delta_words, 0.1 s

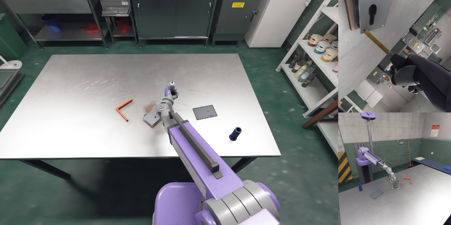R 63 737 688, 79 11 60, -61 17 77, 0, tips 36 65 101, 19 31 74, 5 29 74, -8 26 69, -20 27 69. Base. Head 1 55. Camera 894, 0 82 57, 100 0 0

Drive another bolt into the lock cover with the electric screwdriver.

R left 1 up 3 tipright 1t498504498i502499491m500500500r501503483l504500482 E500500
